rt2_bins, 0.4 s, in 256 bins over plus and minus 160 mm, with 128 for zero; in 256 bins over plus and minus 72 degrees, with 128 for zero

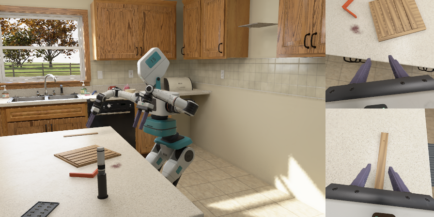R 491 -384 75, 44 -12 -89, -32 -95 -3, 62. L 419 270 170, 42 0 -91, 0 -100 0, 62. Base. Camera 1419 1852 594, -60 -78 -16, -79 61 -1

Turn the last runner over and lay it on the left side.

0 125 124 115 127 133 129 132 128 128 128 128 128 128 132 128 128 128
